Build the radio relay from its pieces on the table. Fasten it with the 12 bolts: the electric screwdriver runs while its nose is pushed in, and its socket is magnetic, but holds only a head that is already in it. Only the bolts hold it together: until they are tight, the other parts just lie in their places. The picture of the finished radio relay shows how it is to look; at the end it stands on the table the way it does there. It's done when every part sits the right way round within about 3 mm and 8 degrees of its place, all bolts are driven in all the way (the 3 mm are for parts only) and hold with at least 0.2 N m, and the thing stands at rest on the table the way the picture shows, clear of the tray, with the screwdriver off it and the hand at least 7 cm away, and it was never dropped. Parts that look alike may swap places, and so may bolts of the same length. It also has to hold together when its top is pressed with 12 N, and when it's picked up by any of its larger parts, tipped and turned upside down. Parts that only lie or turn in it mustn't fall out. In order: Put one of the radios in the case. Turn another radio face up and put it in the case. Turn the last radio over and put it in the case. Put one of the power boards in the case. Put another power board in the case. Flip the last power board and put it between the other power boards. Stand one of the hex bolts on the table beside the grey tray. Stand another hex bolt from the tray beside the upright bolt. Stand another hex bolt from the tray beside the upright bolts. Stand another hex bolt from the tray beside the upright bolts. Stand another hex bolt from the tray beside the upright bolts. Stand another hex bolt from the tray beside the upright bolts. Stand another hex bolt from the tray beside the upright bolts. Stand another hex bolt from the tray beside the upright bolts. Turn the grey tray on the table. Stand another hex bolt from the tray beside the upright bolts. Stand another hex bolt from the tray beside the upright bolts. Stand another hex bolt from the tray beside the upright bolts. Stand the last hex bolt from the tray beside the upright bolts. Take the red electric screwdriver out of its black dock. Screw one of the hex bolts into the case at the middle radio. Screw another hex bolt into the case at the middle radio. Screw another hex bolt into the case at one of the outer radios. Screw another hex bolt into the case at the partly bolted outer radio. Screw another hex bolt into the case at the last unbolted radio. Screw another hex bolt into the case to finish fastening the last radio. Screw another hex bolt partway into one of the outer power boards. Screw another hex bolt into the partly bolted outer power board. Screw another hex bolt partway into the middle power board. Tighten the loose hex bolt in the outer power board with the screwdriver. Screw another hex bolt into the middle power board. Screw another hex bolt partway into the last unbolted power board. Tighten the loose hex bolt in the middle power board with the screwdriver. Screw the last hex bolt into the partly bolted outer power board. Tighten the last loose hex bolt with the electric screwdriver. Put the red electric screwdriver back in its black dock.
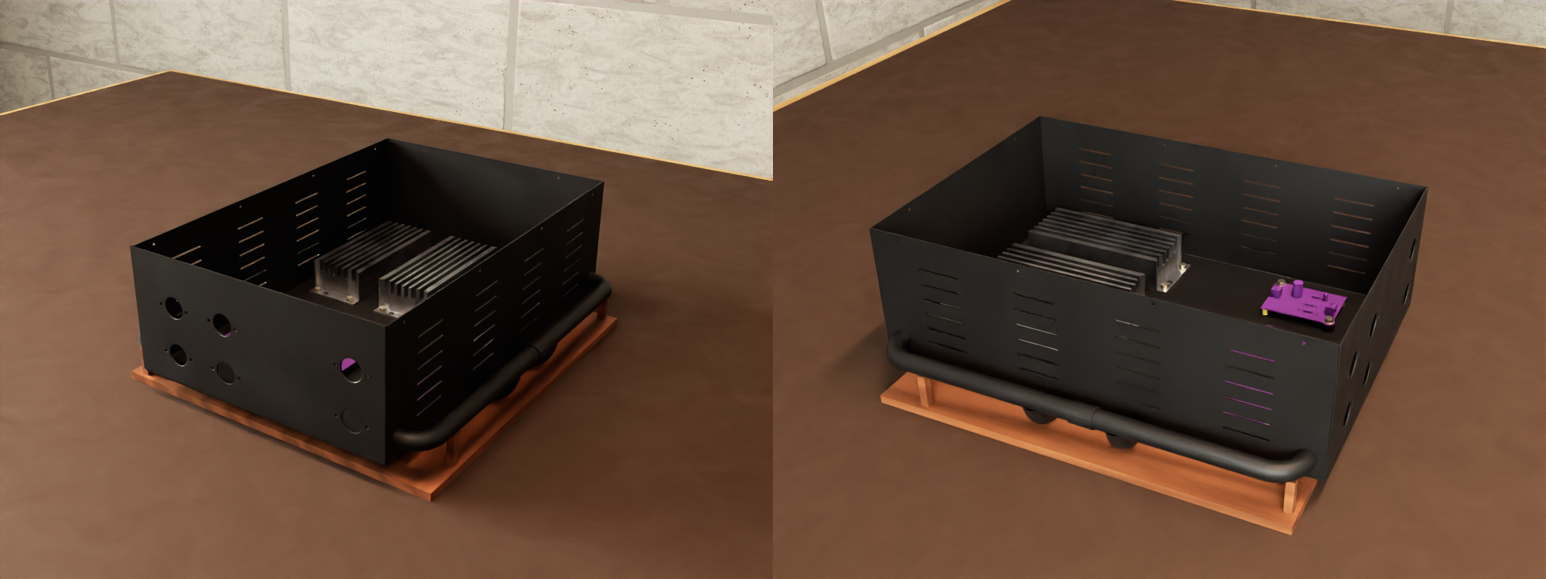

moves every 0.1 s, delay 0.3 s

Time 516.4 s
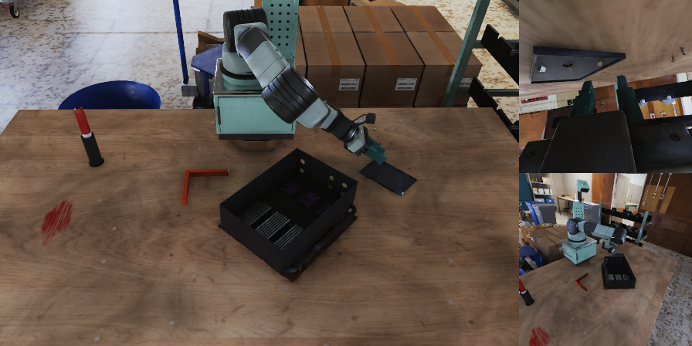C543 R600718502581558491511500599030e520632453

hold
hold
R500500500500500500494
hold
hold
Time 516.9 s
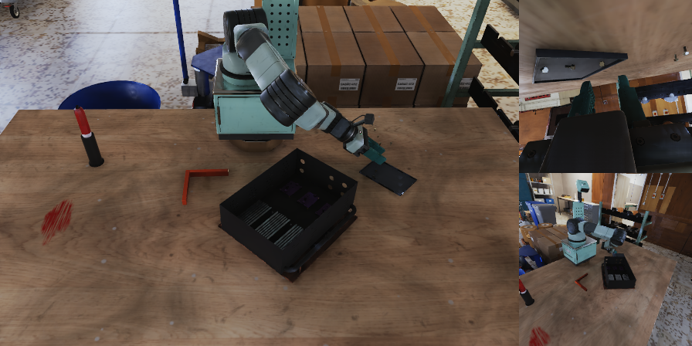C543 R600718502581557490512500599033e519633453

hold
hold
R499501500500500500493
R499504500500499500500
R498506501500498500493
R499506501500498500500
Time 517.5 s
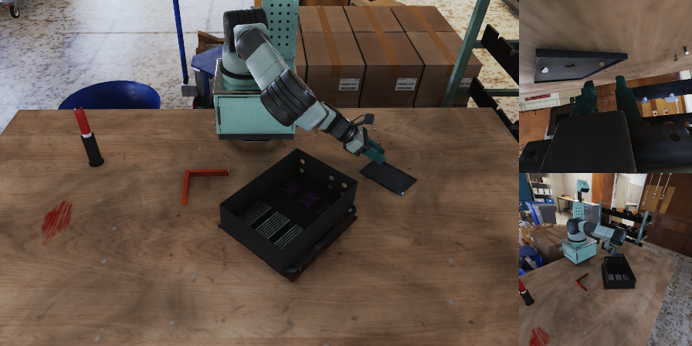C543 R600718502581557490512500599027e519633453

R499506501
R500506500
R500506500
R500505500
R500503500500500500503e502501501
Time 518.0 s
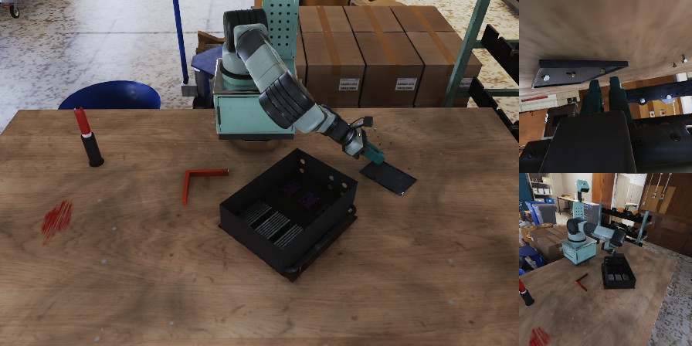C543 R600720502581557492510500599013e519635453

R500503499
hold
R500503500500500500496
hold
R500503500
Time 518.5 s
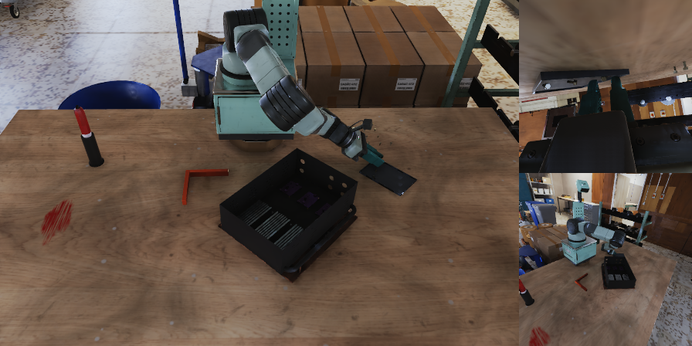C543 R600722502582557492510500599016e519636453

R500500500
hold
hold
hold
hold
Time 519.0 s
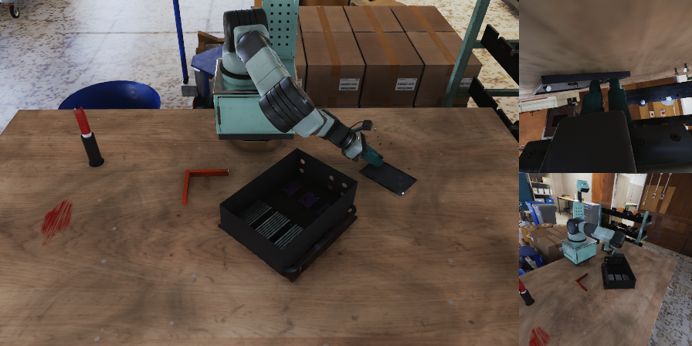C543 R600723502582557492510500599012e519637453

hold
hold
R500500500500500500496
hold
R500500500500500500496
R500500500500500500497
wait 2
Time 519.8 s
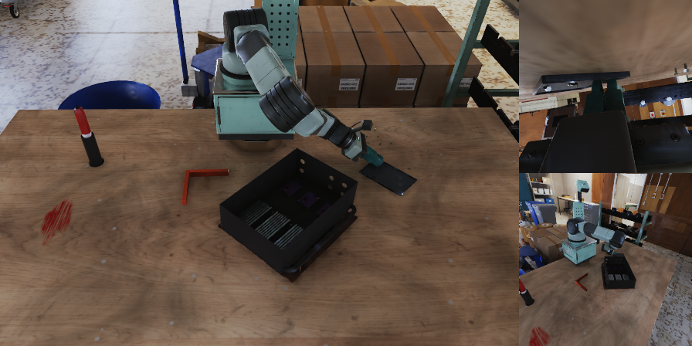C543 R600723502582557492510500599006e519637453

hold
hold
hold
R500500500500500500504
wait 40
Re505495501
Re513489504
Re519484506
R500496500500499500500
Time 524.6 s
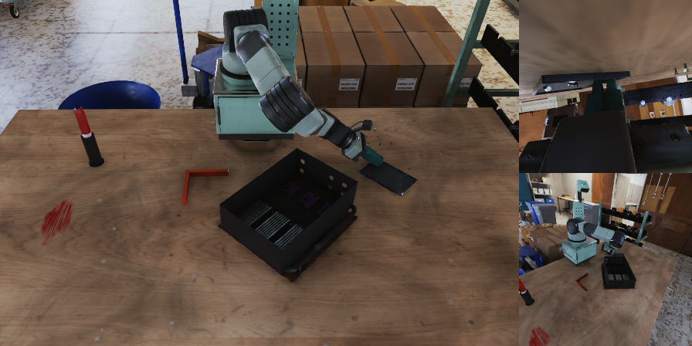C543 R600723502582557492510500599005e519637453

R500489500500498501500
R499487501500497502500
R499488503500495503500
R498491506500493504500
R498492507500491506500
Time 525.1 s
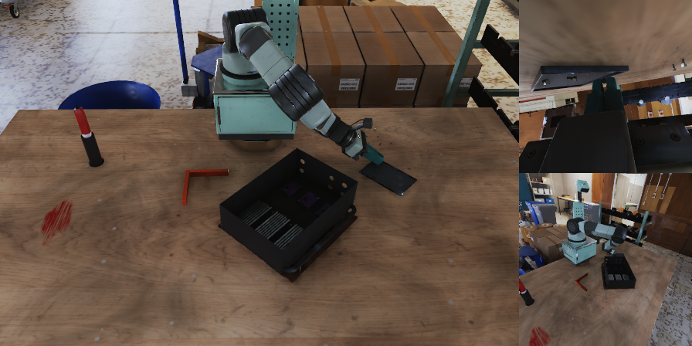C543 R600721502582557493509500600005e524630455

R497493509500488507500
R496492510500486508500
R496492511499485509500
R496492511498484510500
R496493512498483510500
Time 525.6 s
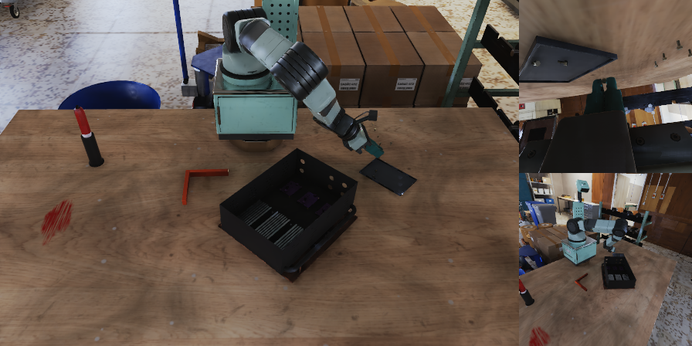C543 R598716505576565505492500600005e525618456

R496494512497483510500
R496494513497483510500
R497493512496483509500
R498494511495483509500
R498495511495483509500
